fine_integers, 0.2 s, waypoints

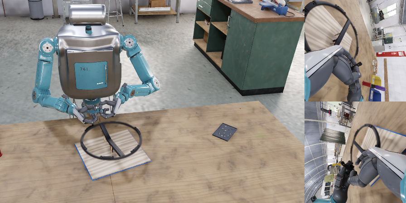R 534 2 168, 13 95 27, 84 4 -54, 12, tips 17 27 107, 17 66 108, 6 43 74. L 546 3 191, 19 -97 14, -77 -6 64, 0, tips 18 -36 106, 18 -58 107, 7 -45 63. Base. Camera 1930 -95 1093, -82 23 -52, 24 97 5
53391,221,16785,-12375,-5498,-9476,1236,1706,2734,10665,1727,6612,10810,638,4328,7379,54631,273,19091,14110,-4928,8690,15,1783,-3641,10608,1842,-5811,10706,656,-4500,6259,0,0,0

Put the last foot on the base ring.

53611,1318,17281,-12388,-5526,-9444,1234,1696,2714,10665,1696,6616,10804,637,4398,7322,54623,263,19084,14114,-4929,8684,5,1890,-4055,10337,1892,-5353,10496,658,-4475,6319,-1,-1,0
